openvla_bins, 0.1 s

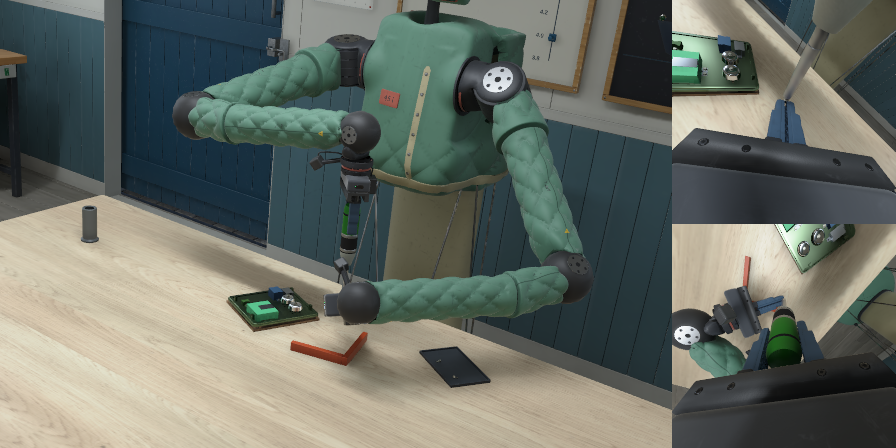R 32 2 1807, -9 93 35, -13 -36 92, 36. L 19 180 1861, -12 11 99, 99 -6 13, 2. Base. Camera 898, 9 -93 -35

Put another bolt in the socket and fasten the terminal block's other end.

128 129 129 127 143 134 61 128 128 128 128 128 128 0 128 128 128
